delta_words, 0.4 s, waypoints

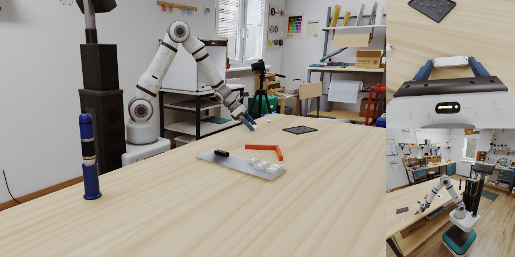R 301 368 1457, 67 71 -23, -32 0 -95, 90. Base. Camera 1147, 0 25 97, 100 0 0

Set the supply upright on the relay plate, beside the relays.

R right 0 close 16 B500500500
